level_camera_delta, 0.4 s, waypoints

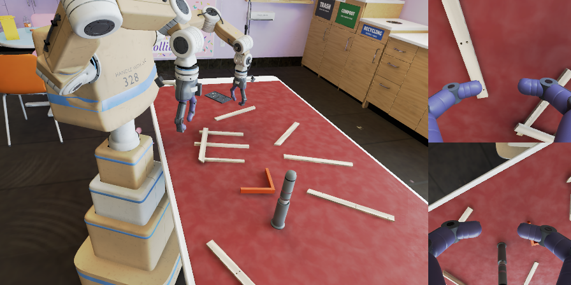R -54 421 708, 0 100 0, 25 0 97, 38, tips 0 -27 130, 0 27 130. L 162 652 1359, -1 100 0, 45 1 -89, 38, tips 0 28 130, 0 -27 130. Base. Camera 758, 3 56 83, 100 -6 0

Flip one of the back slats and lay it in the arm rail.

R500498500500500500501t500500500i500500500 L521537569500483499501t500500500i500500500 B500500500
